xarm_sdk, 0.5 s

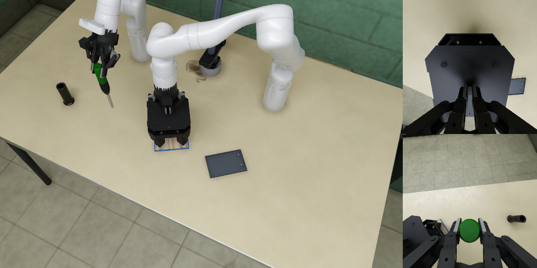R 449 -211 1107, 53 -5 -85, -12 -99 -1, 31. L 415 19 980, 4 0 -100, -52 85 -2, 7. Camera 1017 433 1987, -47 -22 -85, -43 90 1
right.set_servo_cartesian([449.0, -211.4, 1107.3, -179.3, -32.1, -7.0])
right.set_gripper_position(304)
left.set_servo_cartesian([414.8, 18.7, 980.4, -179.0, 1.8, -148.7])
left.set_gripper_position(68)

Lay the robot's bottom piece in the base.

right.set_servo_cartesian([448.7, -211.5, 1108.1, -179.2, -32.2, -7.1])
right.set_gripper_position(0)
left.set_servo_cartesian([395.6, 2.1, 935.1, -178.5, 1.4, -148.7])
left.set_gripper_position(0)
